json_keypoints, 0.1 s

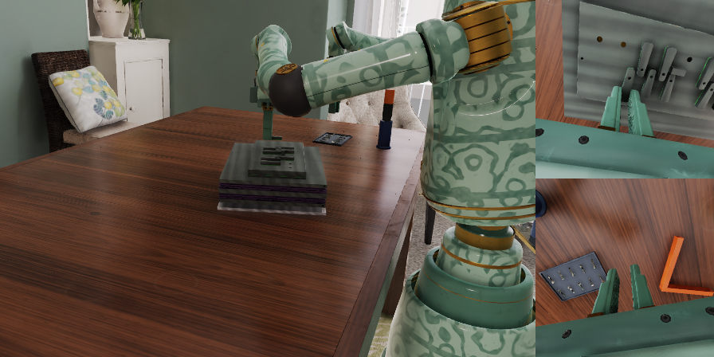R 450 -302 131, 0 0 -100, 17 99 1, 17. L 522 64 117, 0 0 -100, -31 95 0, 11. Base. Camera 99 1163 391, 34 -89 -31, -93 -37 4
{"right": {"points": [449.7, -302.8, 250.8, 446.9, -320.3, 130.7, 453.0, -284.2, 130.9]}, "left": {"points": [521.6, 64.3, 237.1, 517.0, 79.0, 117.1, 526.6, 49.8, 117.1]}, "base": [0.0, 0.0, 0.000]}

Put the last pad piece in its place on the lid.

{"left": {"points": [521.2, 63.7, 234.1, 518.1, 73.3, 114.1, 524.5, 54.3, 114.1]}}
